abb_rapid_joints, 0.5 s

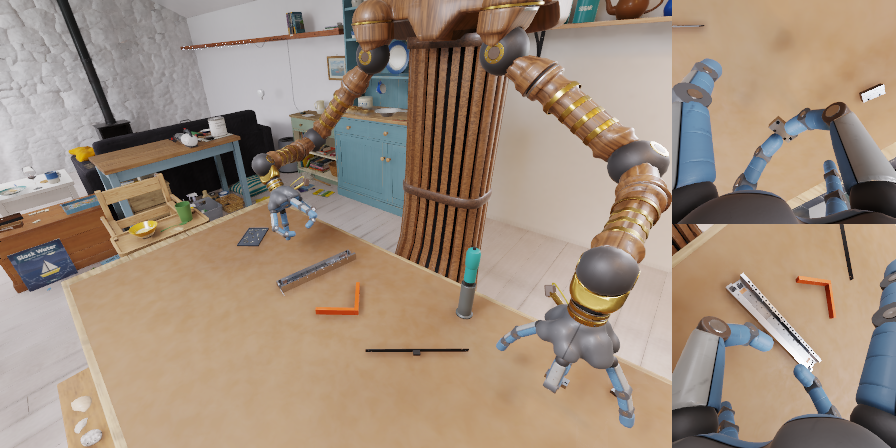R joints 79 42 -96 106 77 -80 31, 563 -185 143, 0 64 -77, 99 -8 -6, 48, tips 0 -33 163, 146 0 157, 0 34 163, -146 0 158. L joints 87 57 -93 85 59 -85 -3, 556 638 90, 1 -2 -100, -100 6 -1, 13, tips 0 15 163, 115 0 177, 0 -17 163, -116 0 177. Torso joints 457. Base. Camera 1161 657 737, -59 -65 -49, -71 70 -7
T_ROB_R: MoveAbsJ [79.2,41.6,-96.3,105.6,77.4,-79.6,30.8], vmax, fine, tool0;
T_ROB_R: g_MoveTo 47.7;
T_ROB_R: Set_thumb [0.0,-33.2,162.8];
T_ROB_R: Set_index [146.1,0.1,157.3];
T_ROB_R: Set_middle [-0.2,34.1,163.1];
T_ROB_R: Set_ring [-145.7,0.0,157.9];
T_ROB_L: MoveAbsJ [87.1,57.2,-92.8,85.3,58.7,-84.6,-2.9], vmax, fine, tool0;
T_ROB_L: g_MoveTo 12.6;
T_ROB_L: Set_thumb [0.0,15.5,163.0];
T_ROB_L: Set_index [115.4,0.0,176.9];
T_ROB_L: Set_middle [-0.3,-16.7,163.0];
T_ROB_L: Set_ring [-115.9,0.0,177.3];
Set_torso [457.4];
Set_base [0.0,0.0,0.0];

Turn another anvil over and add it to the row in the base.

T_ROB_R: MoveAbsJ [81.0,35.6,-81.8,84.2,111.9,-90.9,1.1], vmax, fine, tool0;
T_ROB_R: g_MoveTo 47.4;
T_ROB_R: Set_middle [0.3,34.2,163.4];
T_ROB_R: Set_ring [-144.9,0.0,158.4];
T_ROB_L: MoveAbsJ [86.5,54.8,-93.8,97.3,59.4,-89.5,5.1], vmax, fine, tool0;
T_ROB_L: g_MoveTo 0.0;
T_ROB_L: Set_thumb [0.0,5.9,155.8];
T_ROB_L: Set_index [115.0,0.0,177.0];
T_ROB_L: Set_middle [0.6,-2.6,152.8];
T_ROB_L: Set_ring [-115.8,0.0,177.3];
Set_base [0.1,0.0,0.0];
